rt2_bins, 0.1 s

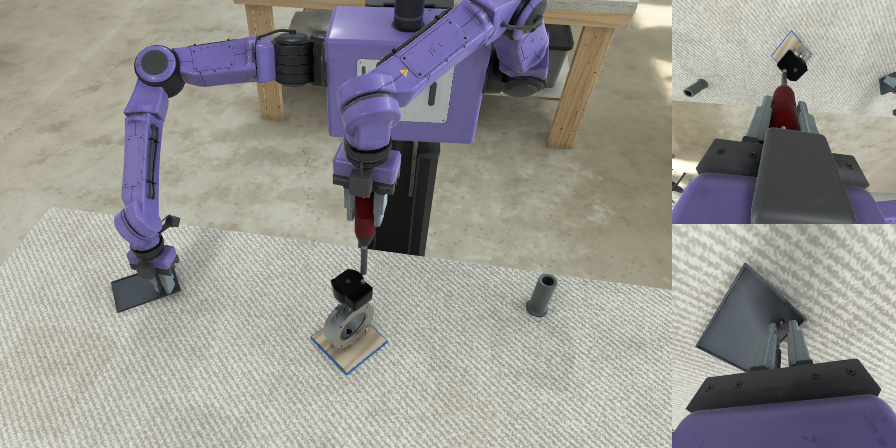R 424 -523 24, 1 0 -100, 10 99 0, 16. L 508 -50 387, -1 -1 -100, -17 -99 1, 35. Camera 1136 -5 1008, -69 -10 -72, -12 99 -3

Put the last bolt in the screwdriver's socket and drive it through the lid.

0 128 128 128 128 128 128 213 128 128 128 128 128 128 255
